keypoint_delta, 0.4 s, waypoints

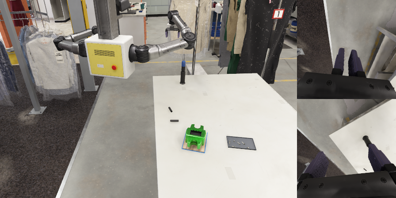R 196 513 1961, 0 100 0, 95 0 -31, 94. L -489 641 2055, -1 100 2, 99 1 -14, 14. Base. Camera 878, -1 50 86, 100 3 0

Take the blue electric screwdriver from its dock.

R504505491525500484476500516 B500500500
